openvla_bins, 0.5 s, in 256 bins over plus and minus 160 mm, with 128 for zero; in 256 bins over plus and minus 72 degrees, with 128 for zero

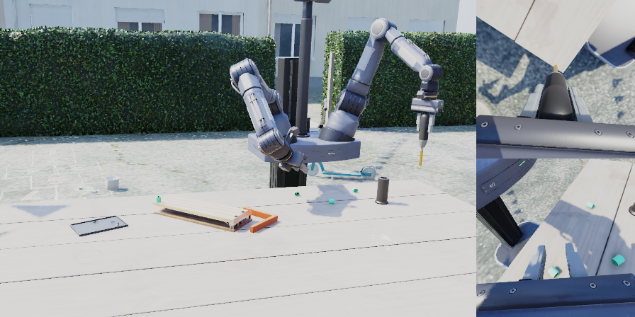R 232 38 1708, 55 43 72, 72 20 -67, 29. L 761 -122 1891, -2 97 24, -69 -19 70, 36. Base. Camera 538, 2 -97 -23

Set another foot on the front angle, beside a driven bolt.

132 130 127 129 128 136 68 128 128 128 128 128 128 45 128 128 128
